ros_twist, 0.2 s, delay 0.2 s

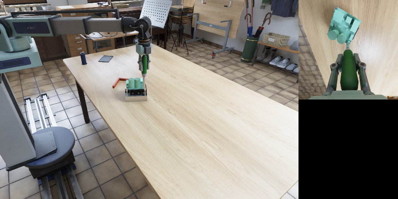R 635 -538 989, 0 0 -100, 100 3 0, 30. Base. Camera 142 -1405 1428, 43 71 -55, 86 -52 1

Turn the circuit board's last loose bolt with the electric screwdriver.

twist: {linear: {x: -0.005, y: 0.000, z: 0.050}, angular: {x: 0.00, y: 0.00, z: 0.00}}
gripper: {position: 0.000}
cmd_vel: {linear: {x: 0.000, y: 0.000}, angular: {z: 0.00}}
